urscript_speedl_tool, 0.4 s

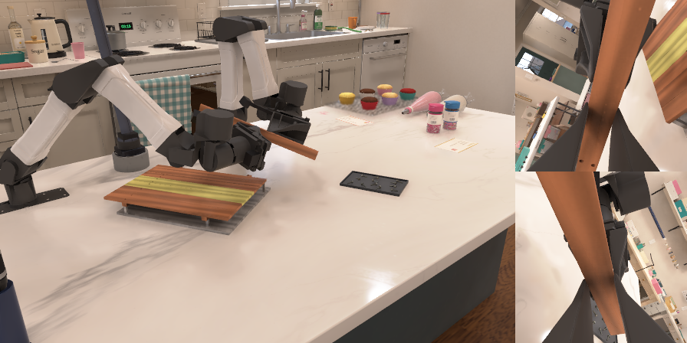R -18 303 1014, 64 7 77, 29 -94 -15, 23. L 17 313 1027, -16 9 -98, -31 94 13, 22. Camera 1209, -1 37 93, 100 3 0

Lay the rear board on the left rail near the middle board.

speedl(in_tool([0.000, 0.000, 0.000, 0.00, 0.00, 0.00]), a=5) # right
rq_move(192) # right
speedl(in_tool([0.001, 0.000, 0.000, 0.00, 0.00, 0.00]), a=5) # left
rq_move(121) # left
